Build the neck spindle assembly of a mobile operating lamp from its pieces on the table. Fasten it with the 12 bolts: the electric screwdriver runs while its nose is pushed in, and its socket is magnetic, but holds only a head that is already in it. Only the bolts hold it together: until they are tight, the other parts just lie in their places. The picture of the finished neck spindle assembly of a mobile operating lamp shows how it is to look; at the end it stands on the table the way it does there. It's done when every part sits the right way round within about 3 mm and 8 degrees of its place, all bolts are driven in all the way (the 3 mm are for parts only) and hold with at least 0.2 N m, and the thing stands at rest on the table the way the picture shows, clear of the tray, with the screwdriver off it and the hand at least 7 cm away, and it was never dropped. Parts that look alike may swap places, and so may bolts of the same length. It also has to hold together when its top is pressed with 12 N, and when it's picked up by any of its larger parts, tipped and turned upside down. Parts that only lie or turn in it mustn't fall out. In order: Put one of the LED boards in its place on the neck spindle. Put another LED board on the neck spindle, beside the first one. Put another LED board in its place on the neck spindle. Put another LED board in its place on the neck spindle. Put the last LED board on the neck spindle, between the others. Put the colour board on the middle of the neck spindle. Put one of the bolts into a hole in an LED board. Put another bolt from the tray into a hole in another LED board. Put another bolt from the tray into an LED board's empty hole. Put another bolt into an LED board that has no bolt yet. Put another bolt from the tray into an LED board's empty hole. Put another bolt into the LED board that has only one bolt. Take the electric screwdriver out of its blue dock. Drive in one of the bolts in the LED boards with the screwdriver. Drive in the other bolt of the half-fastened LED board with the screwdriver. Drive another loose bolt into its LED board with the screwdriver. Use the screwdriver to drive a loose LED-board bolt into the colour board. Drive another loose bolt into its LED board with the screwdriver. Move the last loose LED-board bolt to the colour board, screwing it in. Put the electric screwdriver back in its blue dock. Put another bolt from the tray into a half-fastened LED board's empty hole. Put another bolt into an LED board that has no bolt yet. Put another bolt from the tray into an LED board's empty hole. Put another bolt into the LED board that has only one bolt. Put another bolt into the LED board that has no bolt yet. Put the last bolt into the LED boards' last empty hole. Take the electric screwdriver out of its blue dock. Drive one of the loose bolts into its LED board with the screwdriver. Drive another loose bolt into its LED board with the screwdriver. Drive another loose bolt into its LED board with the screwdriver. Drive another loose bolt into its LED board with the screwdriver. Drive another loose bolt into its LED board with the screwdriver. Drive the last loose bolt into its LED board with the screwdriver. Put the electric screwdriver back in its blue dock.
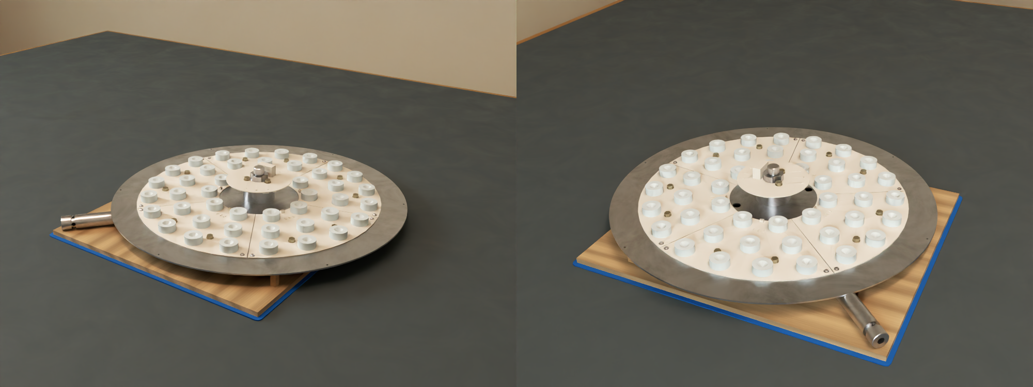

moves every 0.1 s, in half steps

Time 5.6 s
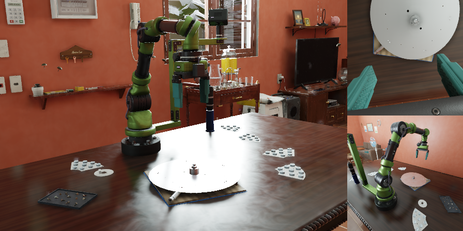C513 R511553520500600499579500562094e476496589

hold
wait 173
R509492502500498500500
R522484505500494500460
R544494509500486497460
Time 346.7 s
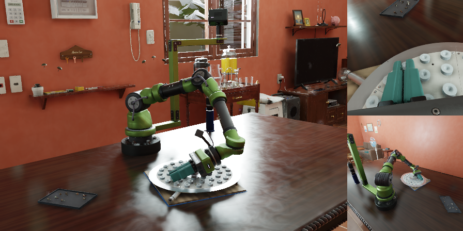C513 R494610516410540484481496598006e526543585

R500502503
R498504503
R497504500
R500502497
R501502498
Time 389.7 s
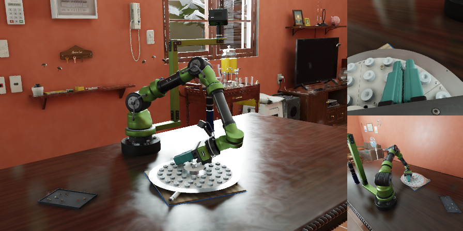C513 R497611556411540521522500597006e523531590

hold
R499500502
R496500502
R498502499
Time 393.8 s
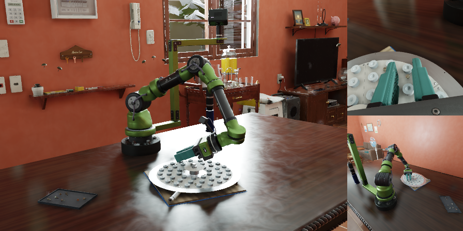C513 R499607555411540520522500597024e523529591

R500494500
hold
hold
R500500500
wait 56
R497494498501500498500
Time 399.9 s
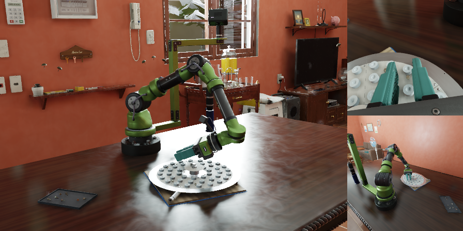C513 R499606555411540520522500598024e523529591

R492480494501500496500
R480472480500500490500
R463470463500498480500
R444472448501496473500
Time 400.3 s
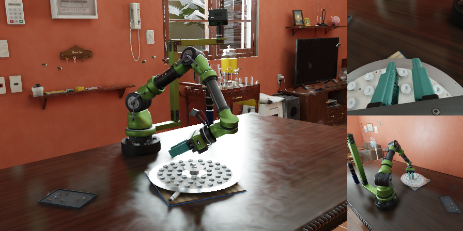C513 R492600549415550520521497598024e517522590

R431478438502494468500
R424486438502494466500
R424492438502492466500
R423496439502492466500
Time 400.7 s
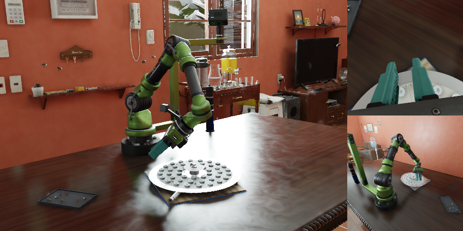C513 R476598536430569517514491599024e502510585

R422500441502492466500
R419504444499490466500
R417506447498490468500
R417506447498490468500
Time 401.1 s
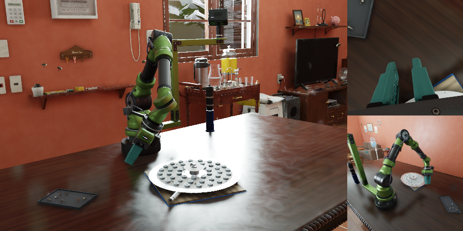C513 R458599524449585513505488599024e487505580

R416510444498490468500
R418512443498490468500
R419514444498490468500
R418516446496490469500
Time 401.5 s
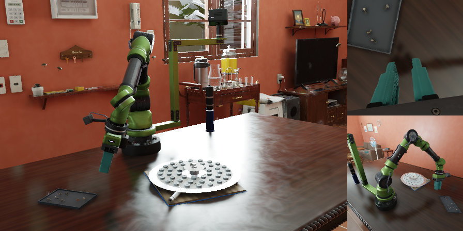C513 R439601511470595508495490599024e472505572

R417516447494490469500
R417520450494490469500
R416528454495490471500e420542460
R423534462495490473500
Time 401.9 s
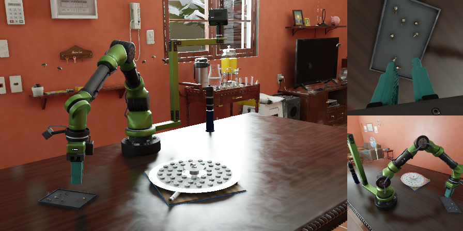C513 R423605502489599504487495599024e454512564

R435540472496492476500
R454540481495494483500
R476536489497496490500
R492524494498498496500
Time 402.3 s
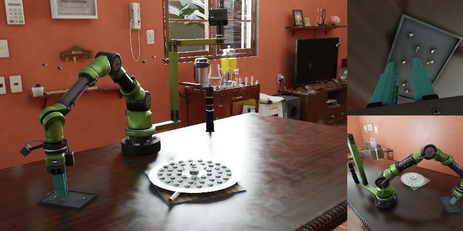C513 R412614497503600501482500598024e442521559

R497512498
hold
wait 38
R500500500500500500486
R500502500
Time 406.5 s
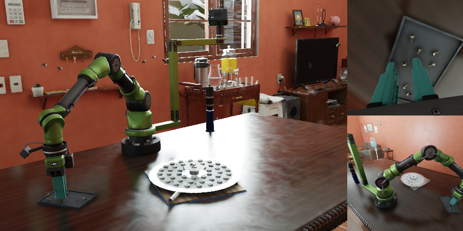C513 R412615497503600500482500598024e442522558

R500504500500498500500
R502508501
R502508501500498500500
R501508498
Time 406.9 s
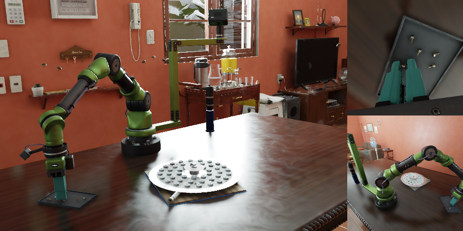C513 R412616497503600500480500598010e441522558

R501508498
R500508500
R500508503
R500506500
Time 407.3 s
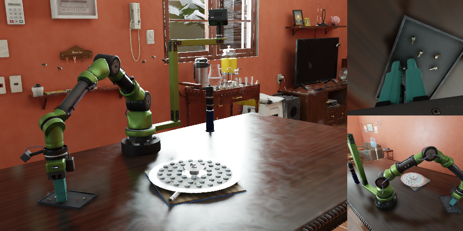C513 R412618497503600500480500598010e441523557

R500506500
R500504500
R501502498
R501502498500500500490
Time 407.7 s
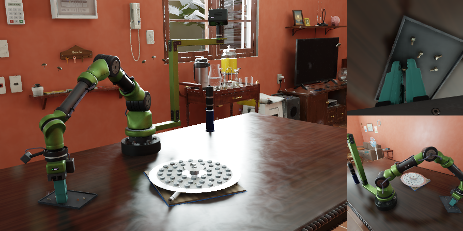C513 R412619497503600500480500598010e441523557

hold
hold
hold
hold
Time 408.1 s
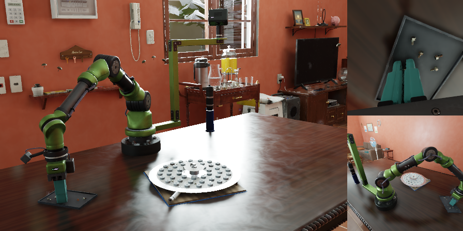C513 R412619497502600500480500598006e441523557

hold
hold
hold
hold
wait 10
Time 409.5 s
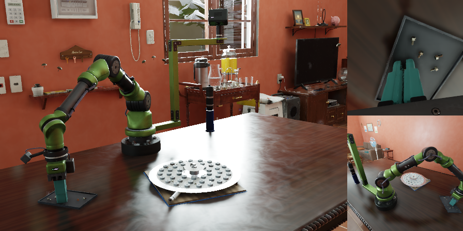C513 R412619497502600500480500598006e441523557

R509500502
R516498505
R519500505
R516502505
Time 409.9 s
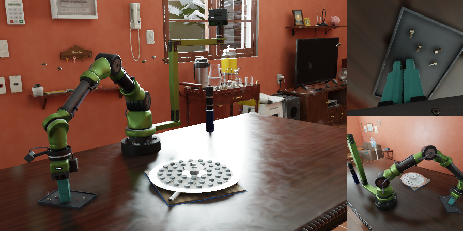C513 R415619498503600500480500598006e443522558

R512500501
hold
R500500500
R497500500500500500514
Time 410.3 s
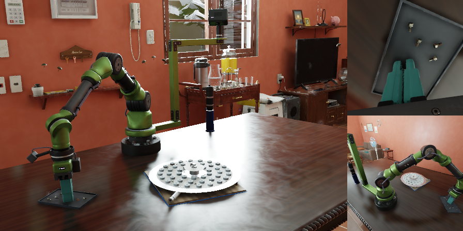C513 R416619498503600500480500598006e443521558

R497500500500500500504
hold
hold
hold
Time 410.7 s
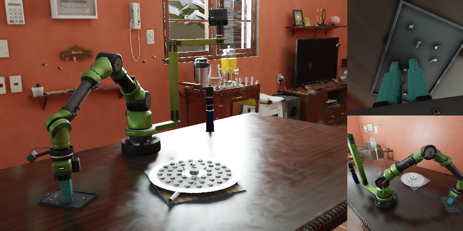C513 R416619498503600500480500598014e443522558

hold
R500500500500500500514
R500494500
R497484500500500497500
R493484499501500493500
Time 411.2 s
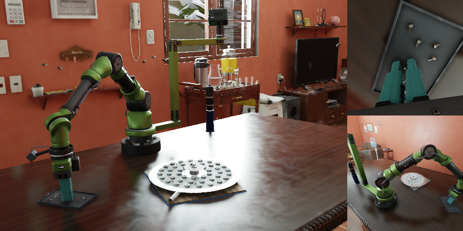C513 R416618498503600500480500598010e443521558

R486490499503500490500
R484494498503500487500
R490494497501500488500
R496496499
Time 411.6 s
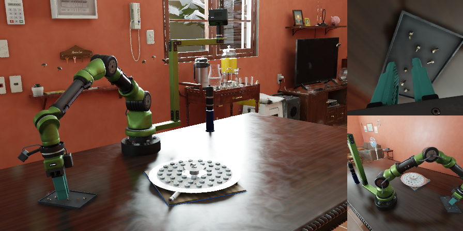C513 R413615497512599502480501598024e438523558

R497498500
hold
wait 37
R500500500500500500486
R500500500500504500500
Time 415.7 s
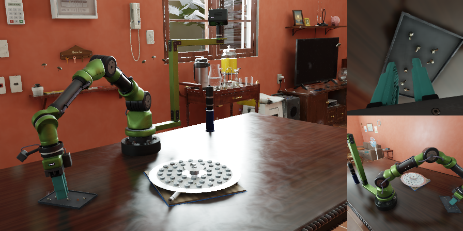C513 R413615497512599502480501598024e438524558

R503502500500506500500
R503506500500504500500
R500508500
R500510500501502498500
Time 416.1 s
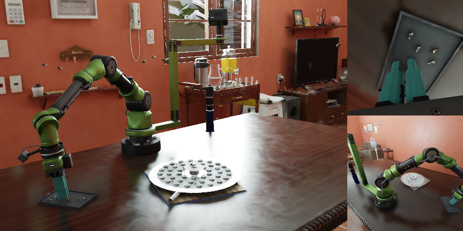C513 R413616497512599502483501599010e438524558

R500508500
R500506500500500500500
R500506500
R502506501
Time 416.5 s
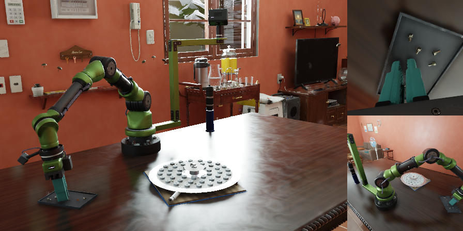C513 R413618497513599502484500599010e437525558

hold
R500502500
R497502500500500500490
hold
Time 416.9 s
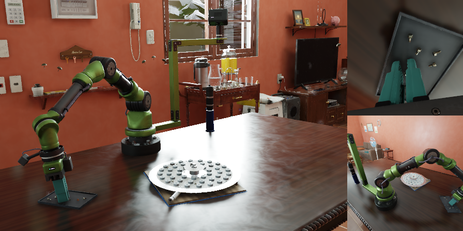C513 R413618497513599502484500599010e437525557

R500500500
hold
hold
hold
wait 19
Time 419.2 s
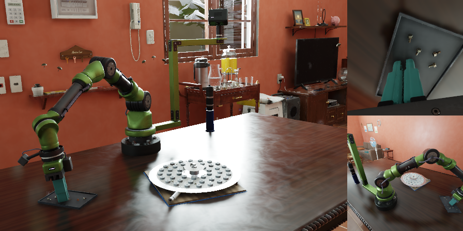C513 R413618497513599502484500599006e437525557

R500496500
R502482501499500502500
R506466505499498504500
R521462509499492514500
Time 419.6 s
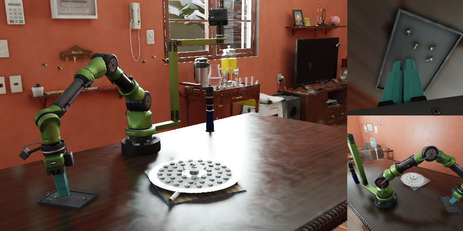C513 R414615498511599501483501599006e439522559

R534464512497488526500
R544468515497486533500
R548474517497484533500
R550478517495482532500
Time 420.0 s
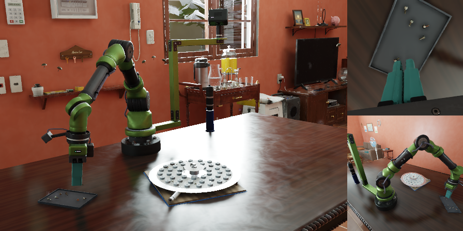C513 R424607501486599498471498596006e453511565

R553478516494480533500e579468532
R555482518494480533500
R558488520494480531500
R562490521492480529500
